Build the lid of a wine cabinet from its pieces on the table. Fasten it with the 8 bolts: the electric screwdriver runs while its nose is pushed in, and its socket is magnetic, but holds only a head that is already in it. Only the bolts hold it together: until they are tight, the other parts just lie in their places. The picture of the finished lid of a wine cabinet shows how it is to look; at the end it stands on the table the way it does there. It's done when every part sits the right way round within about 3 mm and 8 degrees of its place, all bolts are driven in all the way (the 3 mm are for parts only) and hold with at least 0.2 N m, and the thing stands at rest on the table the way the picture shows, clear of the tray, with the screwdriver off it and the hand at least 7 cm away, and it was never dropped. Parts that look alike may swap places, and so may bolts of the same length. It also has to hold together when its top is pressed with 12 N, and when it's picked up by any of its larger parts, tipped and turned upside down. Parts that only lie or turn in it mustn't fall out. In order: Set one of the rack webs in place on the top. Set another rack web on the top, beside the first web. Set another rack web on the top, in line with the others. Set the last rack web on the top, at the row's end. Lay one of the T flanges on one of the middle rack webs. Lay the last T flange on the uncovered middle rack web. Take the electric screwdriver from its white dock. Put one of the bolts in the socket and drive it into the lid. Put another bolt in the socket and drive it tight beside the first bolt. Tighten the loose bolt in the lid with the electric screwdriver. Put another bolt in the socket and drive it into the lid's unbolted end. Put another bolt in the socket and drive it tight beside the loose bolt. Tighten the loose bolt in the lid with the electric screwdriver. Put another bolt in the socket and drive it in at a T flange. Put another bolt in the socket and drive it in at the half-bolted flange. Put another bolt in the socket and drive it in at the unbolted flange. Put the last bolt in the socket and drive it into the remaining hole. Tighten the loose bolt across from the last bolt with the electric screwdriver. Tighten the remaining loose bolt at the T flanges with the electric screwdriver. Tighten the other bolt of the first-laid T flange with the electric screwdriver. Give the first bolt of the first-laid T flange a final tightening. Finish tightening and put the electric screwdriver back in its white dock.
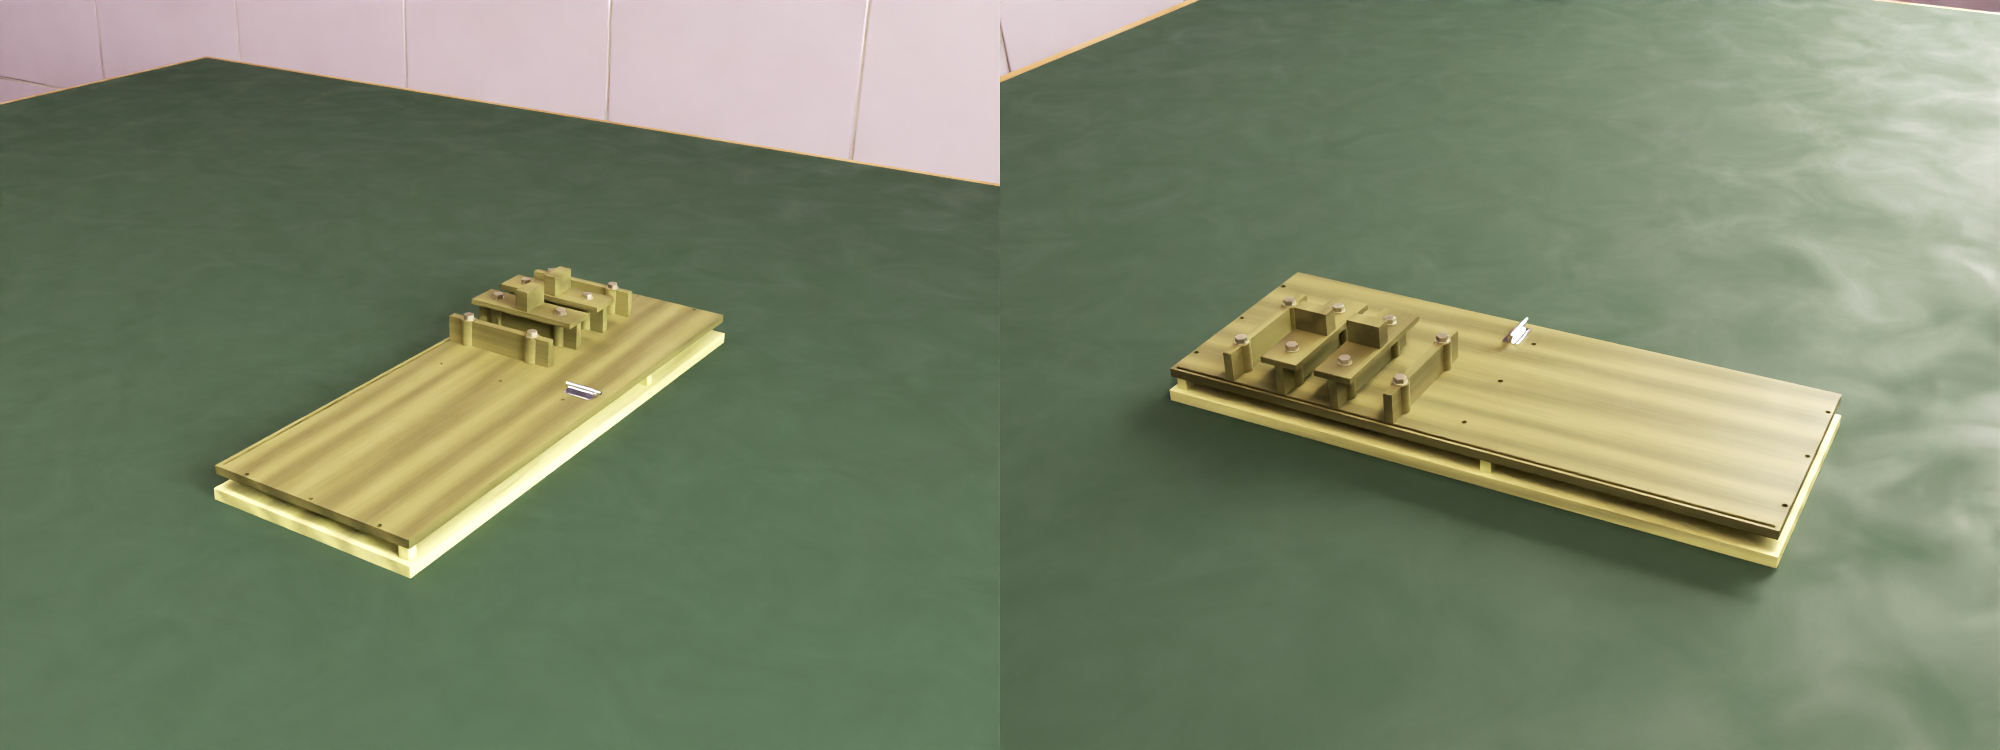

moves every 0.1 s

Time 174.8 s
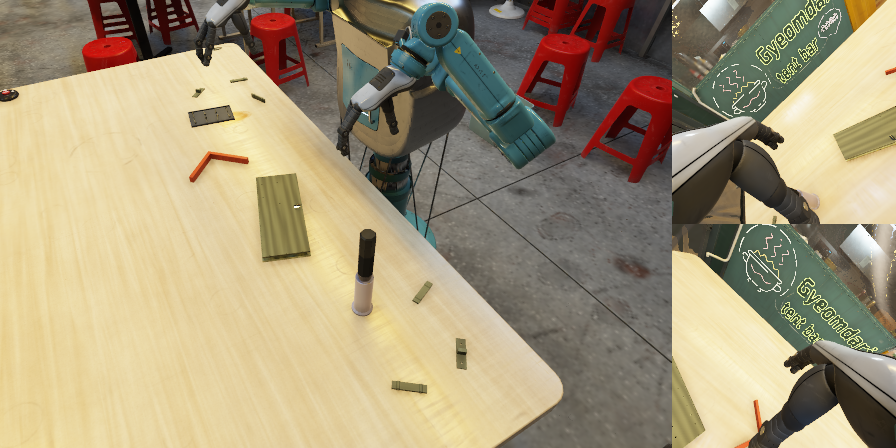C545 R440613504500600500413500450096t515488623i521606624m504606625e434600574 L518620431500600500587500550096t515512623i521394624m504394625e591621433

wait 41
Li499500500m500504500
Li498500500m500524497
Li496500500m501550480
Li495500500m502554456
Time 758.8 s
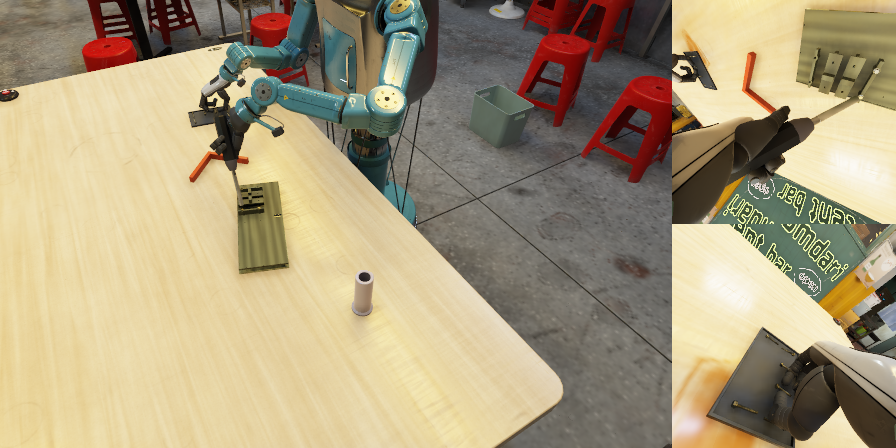C545 R395709600497600499401497485004t517533607i518560608m506544574e461682662 L423666477435533431538435434000t566404578i521468574m505471565e531637483

L499489503
L499493502500500500500
hold
hold
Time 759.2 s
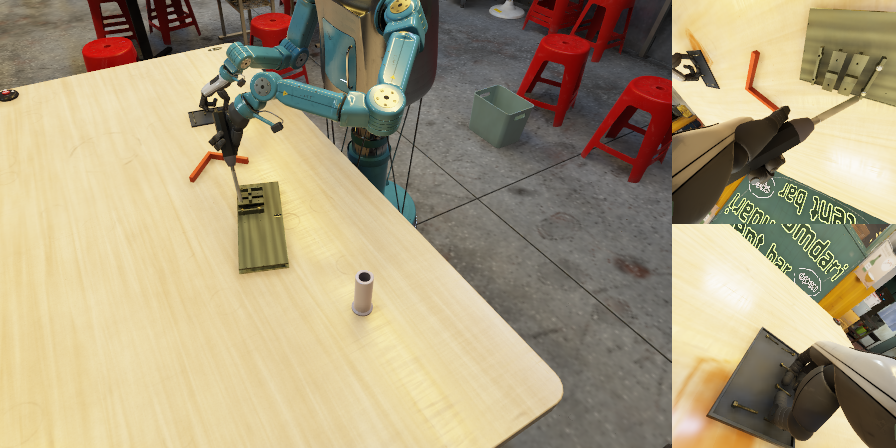C545 R395709600497600499401497485004t517533607i518560608m506544574e461682662 L422664478435532431538435434000t566404578i521468574m505471565e530636483

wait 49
R500501500
R500502500
Rt500503500i500497500
Rt500505500i500495500
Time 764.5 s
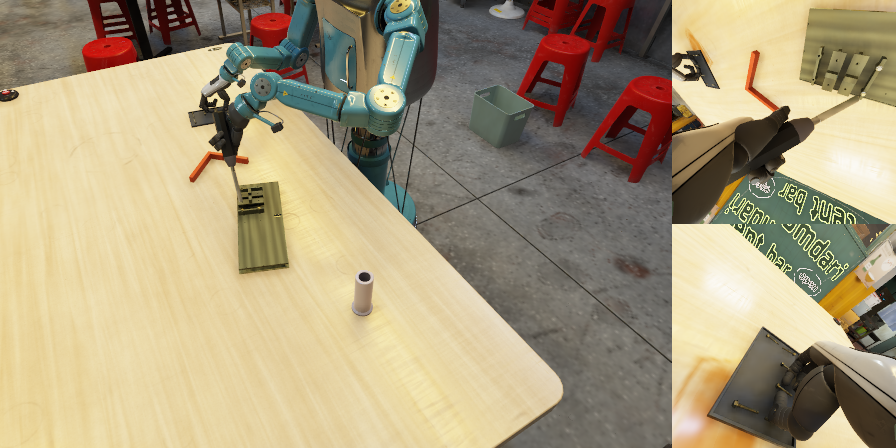C545 R395709600497600499401497485003t517534607i518559608m506544574e461682662 L423664478435532431538435434000t566404578i521468574m505471565e530636483

R500502500i500495500
Ri500495500
Ri500495500
Rt500501500
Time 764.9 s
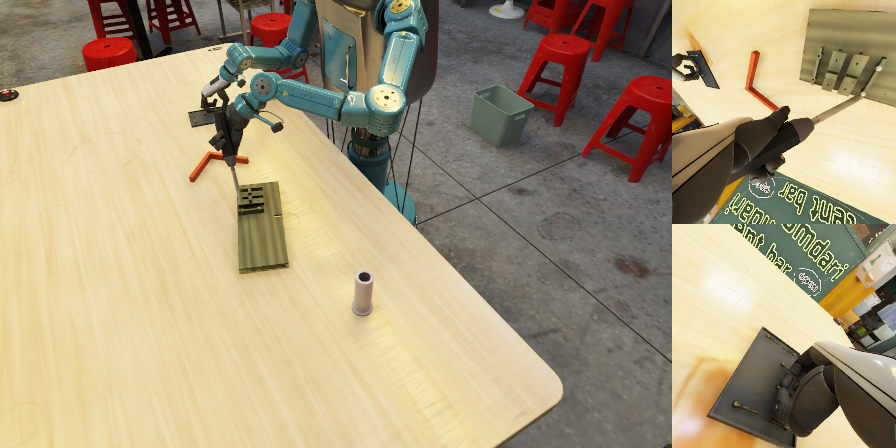C545 R395709600497600499401497485000t517539606i519553608m507544574e461682662 L423664478435532431538435434000t566404578i521468574m505471565e530636483

Ri500500501
Rt500501499i500499499m500500499
Rt501503498i501497498m500500497
hold
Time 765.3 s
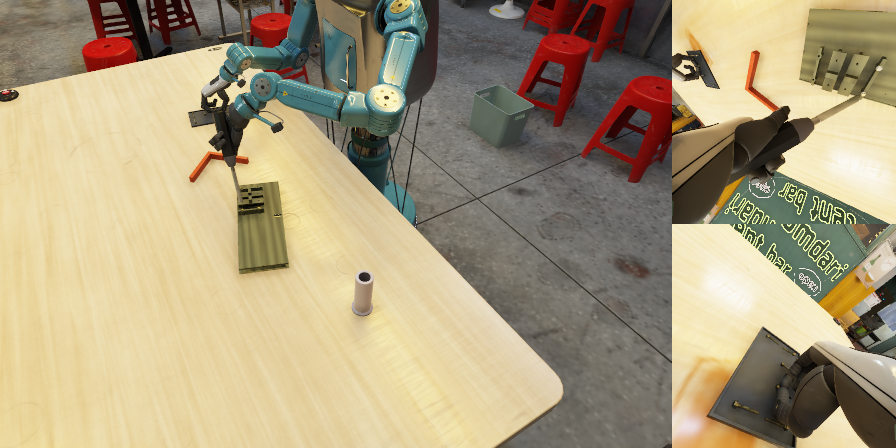C545 R395709600497600499401497485000t517539606i519552607m507544573e461682662 L422664478435532431538435434000t566404578i521468574m505471565e530636483

Rt501503498i501496498m500500497
Rm500500497e513504489
Rm500500497
Rt500502500i500497499m500500497
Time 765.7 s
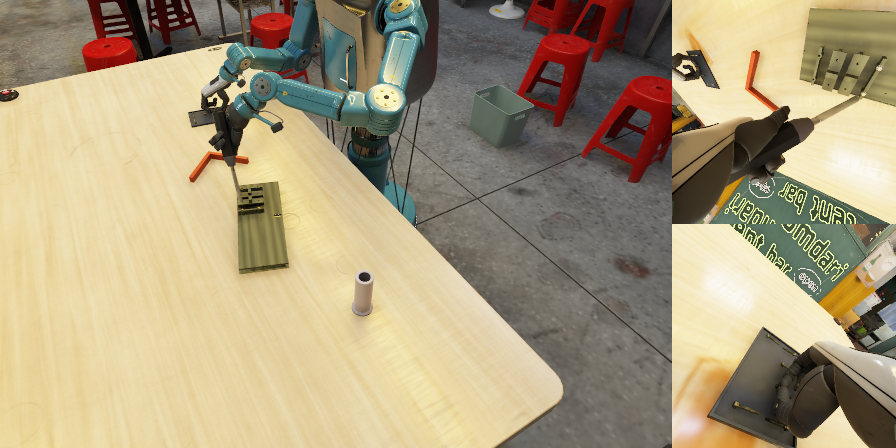C545 R395709600497600499401497485000t518539605i520552607m507544569e464683660 L423664478435532431538435434000t566404578i521468574m505471565e530636483

Rm500500497
Rm500500497
hold
hold
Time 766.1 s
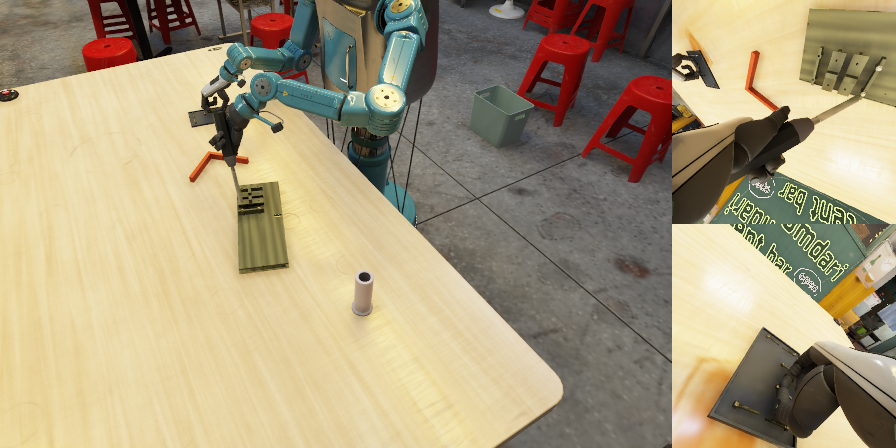C545 R395709600497600499401497485000t517539606i519552608m507544565e464683660 L423664478435532431538435434000t566404578i521468574m505471565e530636483

hold
R500501501
R500499501
R500497501
R500494501i501496498
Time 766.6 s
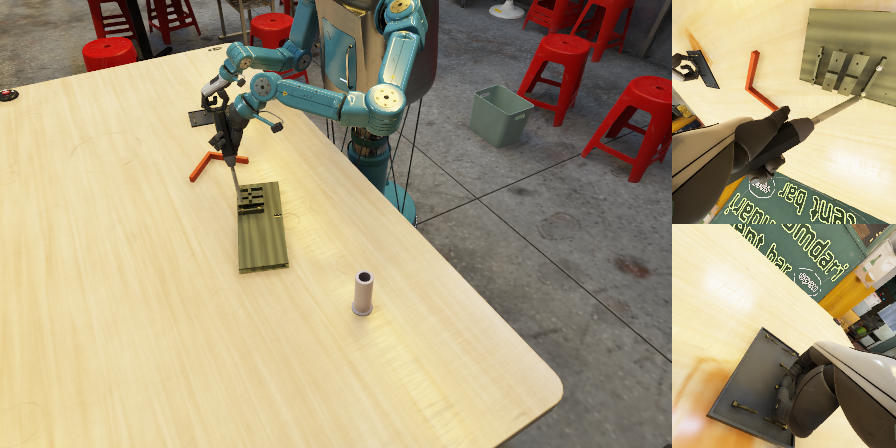C545 R395709600497600499401497485000t518539606i519552608m507544565e464683660 L422664478435532431538435434000t566404578i521468574m505471565e530636483

R500491500t501503499
R500489500
R500490500t500504498m500501499
Rm500501498
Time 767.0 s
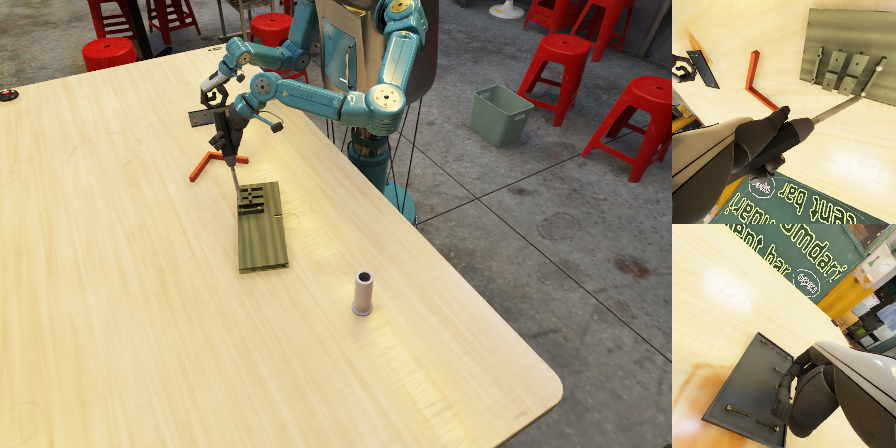C545 R395705600497600499401497485000t518539606i520551608m507544565e463683659 L422664478435532431538435434000t566404578i521468574m505471565e530636483

hold
hold
Ri500496497m500500499
hold
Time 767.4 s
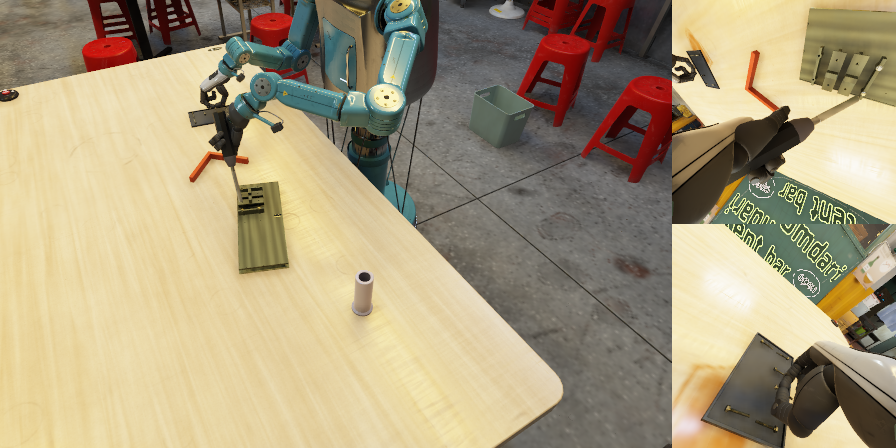C545 R395705600497600499401497485000t518539606i519551608m507545563e463683659 L422664478435532431538435434000t566404578i521468574m505471565e530636483

Ri501496497
hold
hold
hold
